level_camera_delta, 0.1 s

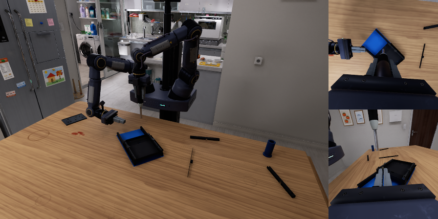R -237 608 1011, 92 10 -37, -37 -1 -93, 3. L -124 426 986, 1 100 0, 93 0 -38, 32. Base. Camera 723, 1 46 89, 100 -3 0

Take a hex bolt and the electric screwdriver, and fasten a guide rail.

R500500500500500500503 L451499507500500501468 B500500500
